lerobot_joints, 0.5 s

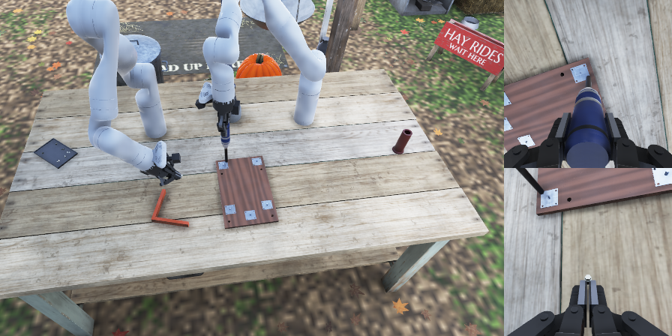R joints -7 34 4 117 -38 54 125, 389 -240 857, -18 50 -85, 97 -3 -22, 2. L joints 106 42 78 99 -42 75 -91, 280 -47 963, 1 1 -100, -96 30 -1, 34. Camera 1171 -114 1844, -61 12 -78, 15 99 3
{"right_j1.pos": -6.8, "right_j2.pos": 34.4, "right_j3.pos": 4.0, "right_j4.pos": 116.7, "right_j5.pos": -37.9, "right_j6.pos": 53.6, "right_j7.pos": 125.0, "right_grip.pos": 2, "left_j1.pos": 105.9, "left_j2.pos": 41.7, "left_j3.pos": 78.1, "left_j4.pos": 99.3, "left_j5.pos": -42.0, "left_j6.pos": 74.8, "left_j7.pos": -91.4, "left_grip.pos": 40}

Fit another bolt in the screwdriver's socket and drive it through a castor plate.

{"right_j1.pos": -2.6, "right_j2.pos": 40.3, "right_j3.pos": -8.1, "right_j4.pos": 116.5, "right_j5.pos": -49.4, "right_j6.pos": 45.3, "right_j7.pos": 133.9, "right_grip.pos": 0, "left_j1.pos": 105.9, "left_j2.pos": 42.1, "left_j3.pos": 77.8, "left_j4.pos": 99.9, "left_j5.pos": -42.4, "left_j6.pos": 74.1, "left_j7.pos": -91.1, "left_grip.pos": 1}
